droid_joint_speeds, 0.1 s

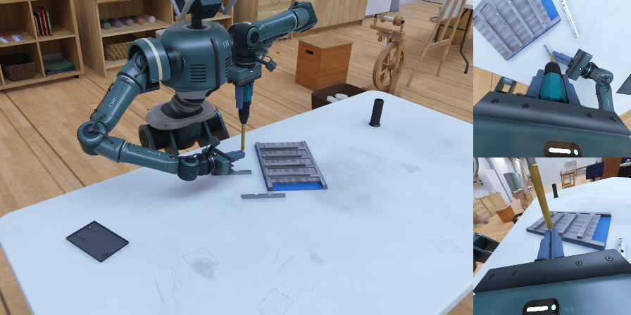R joints 39 56 -65 104 -30 47 -99, 386 -74 854, -4 99 -12, 100 4 1, 1. L joints 121 4 -97 88 -59 87 -86, 382 -63 1036, 0 0 -100, 22 -98 0, 33. Torso joints 315. Base. Camera 1356 -873 1575, -67 54 -50, 62 79 3

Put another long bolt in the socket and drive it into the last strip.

[0.00, 0.00, 0.00, 0.00, 0.00, 0.00, 0.00, 1.00, 0.07, -0.01, -0.07, 0.02, 0.07, -0.08, 0.71, 1.00, 0.000, 0.000, 0.000, 0.00]
